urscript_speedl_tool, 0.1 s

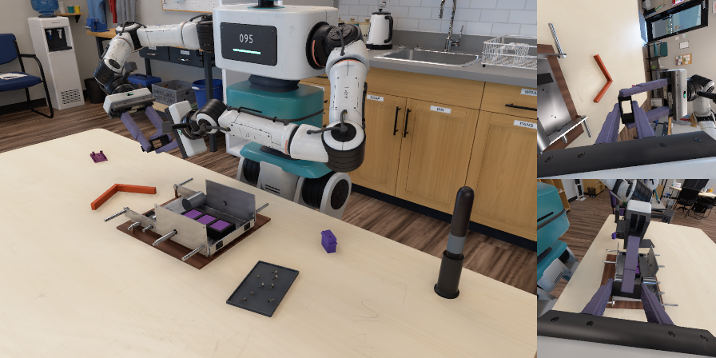R -301 395 1100, 59 62 -52, -66 0 -75, 59. L -299 398 1097, -66 46 59, -34 -89 30, 27. Base. Camera 577, 0 42 91, 100 1 0

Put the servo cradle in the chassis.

speedl(in_tool([0.000, 0.000, 0.000, 0.00, 0.00, 0.00]), a=5) # right
rq_move(103) # right
speedl(in_tool([0.000, 0.000, 0.000, 0.00, 0.00, 0.00]), a=5) # left
rq_move(223) # left
set_base([0.000, 0.000, 0.00])
